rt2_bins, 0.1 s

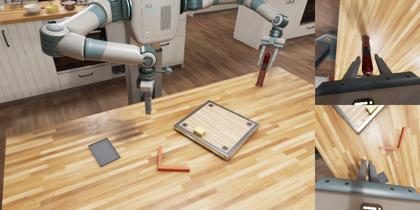R 518 -229 168, 0 0 -100, 87 -50 0, 8. L 375 601 152, 19 -33 -93, 86 51 0, 56. Camera 1320 -554 820, -74 34 -58, 42 91 0

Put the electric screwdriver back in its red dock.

0 128 128 128 128 128 128 237 126 130 134 128 128 128 143
